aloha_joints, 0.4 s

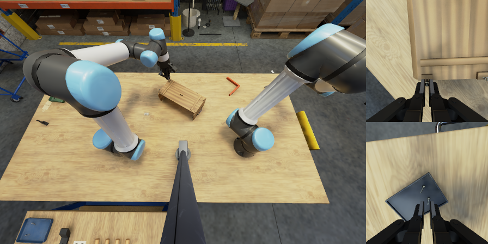R joints -51 20 113 131 88 45, 502 -741 55, 1 4 -100, -99 11 0, 10. L joints 17 13 105 116 85 72, 528 115 152, -5 -9 -99, -82 58 -1, 6. Camera -103 0 839, 38 0 -93, 1 -100 0
[0.297, 0.230, 1.825, 2.021, 1.481, 1.250, 0.07, -0.892, 0.348, 1.964, 2.285, 1.537, 0.789, 0.11]

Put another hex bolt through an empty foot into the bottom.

[0.297, 0.233, 1.827, 2.026, 1.481, 1.250, 0.00, -0.891, 0.348, 1.964, 2.285, 1.537, 0.789, 0.11]
